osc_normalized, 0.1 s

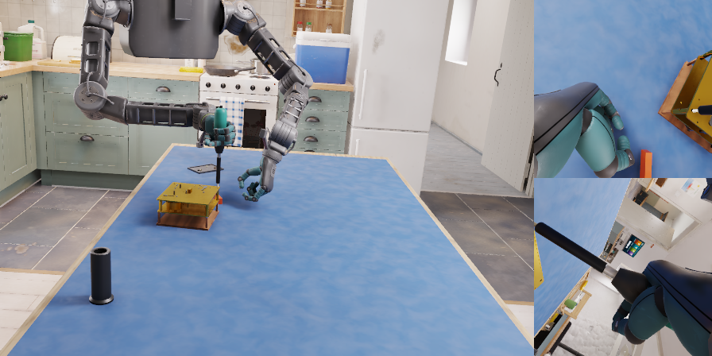R 592 -68 225, 73 -68 -8, 68 73 -3, 0, tips 15 32 123, 19 39 121, 6 42 77, -10 38 74. L 508 64 45, -43 -69 -58, -73 -11 68, 4, tips 17 -33 106, 18 -61 108, 7 -43 74, -10 -40 66. Base. Camera 1958 -631 567, -84 46 -28, 46 89 6

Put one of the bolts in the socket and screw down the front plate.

[0.000, 0.000, -0.002, 0.000, 0.000, 0.000, 1.00, 0.007, 0.001, -0.006, 0.000, 0.000, 0.000, 0.000, 0.000, 0.000, 0.000, 0.000, 0.000, 0.000, 0.000, 0.000, 0.000, 0.000, 0.000, 0.91, 0.000, 0.000, 0.000, 0.000, 0.000, 0.000, 0.000, 0.000, 0.000, 0.000, 0.000, 0.000, 0.000, 0.000, 0.000]
